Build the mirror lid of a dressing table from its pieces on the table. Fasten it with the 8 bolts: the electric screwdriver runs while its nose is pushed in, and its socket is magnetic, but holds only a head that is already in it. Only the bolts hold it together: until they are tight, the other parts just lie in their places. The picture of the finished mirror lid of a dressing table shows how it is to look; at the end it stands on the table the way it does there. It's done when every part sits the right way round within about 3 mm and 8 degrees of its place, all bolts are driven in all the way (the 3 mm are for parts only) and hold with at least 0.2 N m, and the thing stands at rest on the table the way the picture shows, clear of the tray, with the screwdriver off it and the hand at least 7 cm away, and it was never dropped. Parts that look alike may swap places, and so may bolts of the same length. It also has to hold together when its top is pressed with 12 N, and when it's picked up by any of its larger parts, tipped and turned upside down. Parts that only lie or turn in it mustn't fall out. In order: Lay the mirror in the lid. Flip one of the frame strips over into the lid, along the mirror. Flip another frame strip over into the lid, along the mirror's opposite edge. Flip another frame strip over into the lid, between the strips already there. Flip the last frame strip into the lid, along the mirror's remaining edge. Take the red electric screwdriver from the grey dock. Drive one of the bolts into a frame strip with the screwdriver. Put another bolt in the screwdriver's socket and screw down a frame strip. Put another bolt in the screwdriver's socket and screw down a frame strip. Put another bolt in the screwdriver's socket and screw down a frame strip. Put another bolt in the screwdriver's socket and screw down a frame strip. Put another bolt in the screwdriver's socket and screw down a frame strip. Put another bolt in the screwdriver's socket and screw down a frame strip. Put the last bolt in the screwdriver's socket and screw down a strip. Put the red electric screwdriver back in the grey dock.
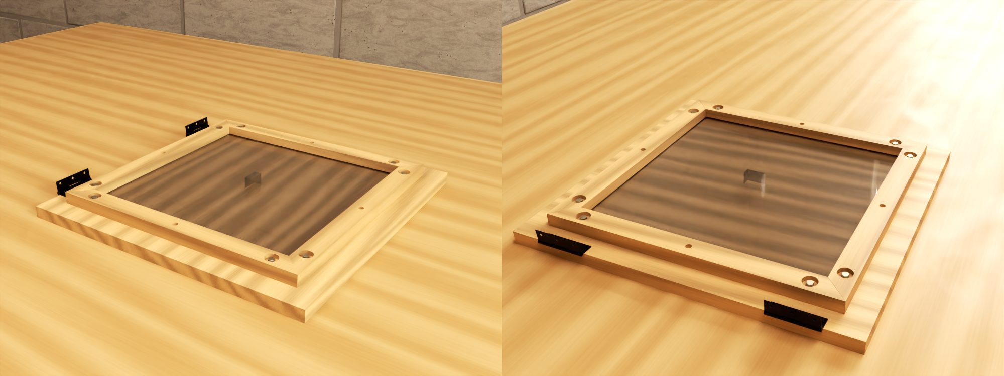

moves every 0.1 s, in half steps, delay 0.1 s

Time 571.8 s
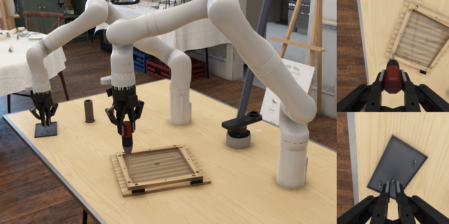C522 R363697708502600498574500568012e429575707 L464654588502600501581498559032e540554578

hold
hold
hold
hold
hold
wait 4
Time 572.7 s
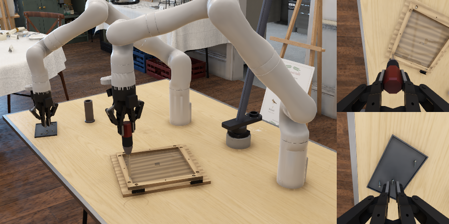C522 R363697708502600498574500568012e429575707 L464654588502600501581498559032e540554578

hold
hold
hold
hold
hold
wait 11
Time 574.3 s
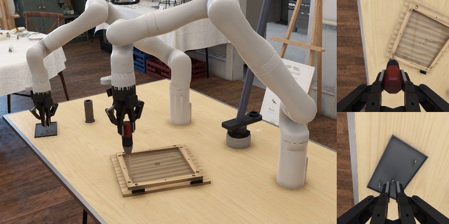C522 R363697708502600498574500568012e429575707 L464654588502600501581498559032e540554578

hold
hold
L499504502
L496512503
L496514503
L499510502
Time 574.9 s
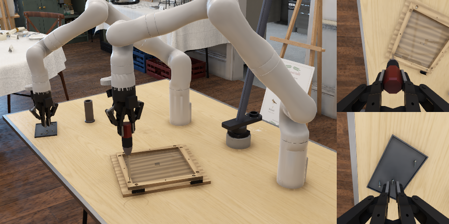C522 R363697708502600498574500568012e429575707 L463655588502600501581498559032e539555578

L499504502
L498502499
L500500500
L503498499
L502498501
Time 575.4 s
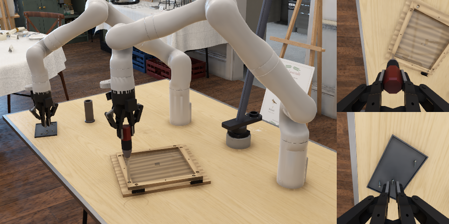C522 R363697708502600498574500568012e429575707 L463657588502600501581498559032e538555578

L499496502
L497498501
L498500499
hold
L504498497
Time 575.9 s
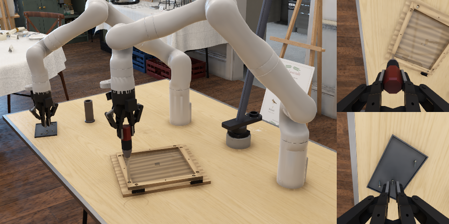C522 R363697708502600498574500568012e429575707 L463657588502600501581498559032e538555578

L503498499
L499498502
L496502503
L500504500
L501504498
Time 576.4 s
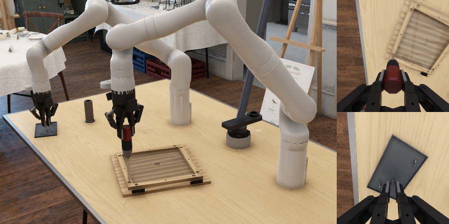C522 R363697708502600498574500568012e429575707 L463658588502600500581498559032e538556578

hold
hold
hold
hold
hold
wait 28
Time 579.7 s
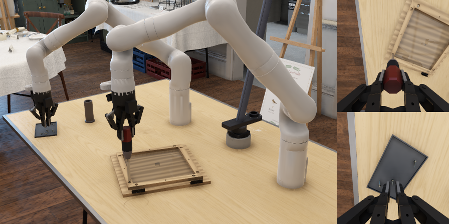C522 R363697708502600498574500568012e429575707 L463658588502600501581498559032e538556578

hold
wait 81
R500504500500500500503 L500500500
R500516500 L500504500
R500526500 L500510500
R500524500500500500495 L500512500
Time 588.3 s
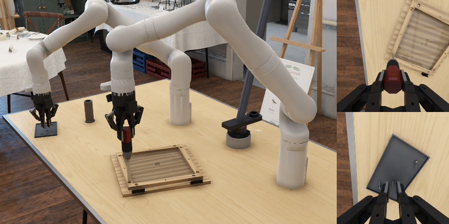C522 R363700708502600499574500568015e428575707 L463659588502600501581498559032e538556578

R497516501 L500510500
R499514502
R500512500
hold
R500504500500500500495 L500508500
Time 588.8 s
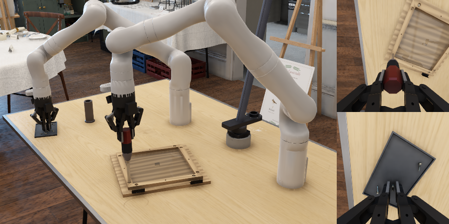C522 R363703709502600498574500568010e427578707 L463660588502600501581498559032e538556578

R500504500500500500495
L502510501
hold
hold
L500508500
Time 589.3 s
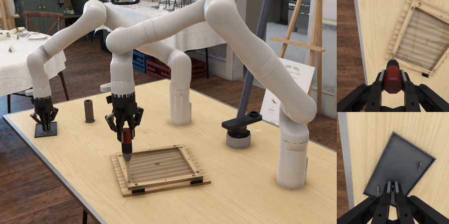C522 R363703708502600498574500568006e427578707 L463660588502600500581498559032e538556578

hold
hold
L500510500
R494500506
R489496512 L501510498
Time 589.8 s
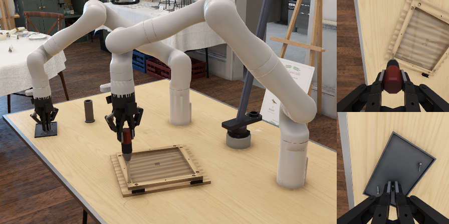C522 R363703708502600498574500568006e427578707 L463660588502600500581498559032e537556578

R487496516 L503510499
R491502511500500500504
R494506506 L500510500
hold
hold
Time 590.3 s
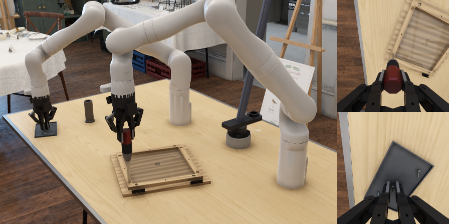C522 R360703711502600499574500568010e425579708 L463661588502600501581498559032e537556577

hold
hold
hold
R504498497
R506496494 L500510500
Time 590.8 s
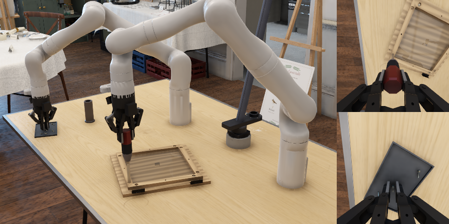C522 R360703711502600499574500568010e425579708 L463661588502600501581498559032e537556578

R510496487
R514498483 L502510501
R512504486 L503510499
R506508494
L501510498
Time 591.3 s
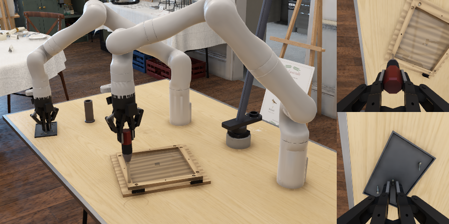C522 R363703708502600499574500568010e427578707 L463661588502600500581498559032e537556578

hold
R500504500500500500495
R500504500500500500495 L500510500
R500504500500500500495 L500512500
R502504501500500500493
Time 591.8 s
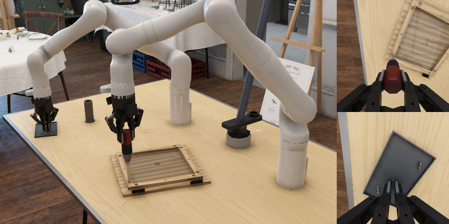C522 R363703708501600499574500568002e427578706 L463661588502600501581498559032e537556577

hold
R502504501
hold
hold
hold
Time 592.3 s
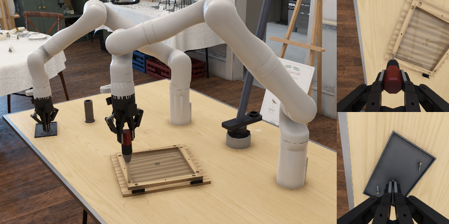C522 R363703708501600498574500568002e427578707 L463661588502600501581498559032e537557577

L500510500
hold
hold
L500510500
hold
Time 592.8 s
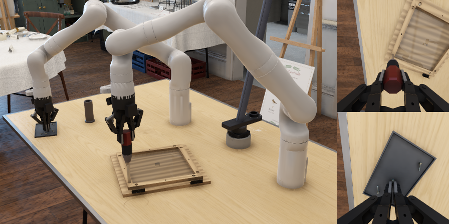C522 R363703708501600498574500568002e427578707 L463662588502600501581498559032e537557577

L500510500
hold
hold
hold
hold
